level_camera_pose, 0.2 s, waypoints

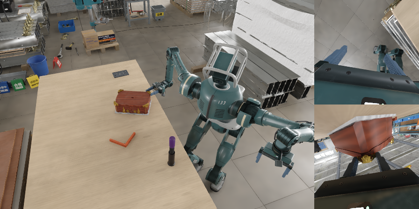R -81 1091 1442, -77 0 -64, 64 0 -77, 53. L 509 892 596, 0 100 0, -76 0 65, 110. Base. Camera 1185, -1 65 76, 100 2 0
R480773610423500436564500423053 L627723399500600500424500565110 B500500500

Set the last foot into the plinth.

R480773610423500436564500423067
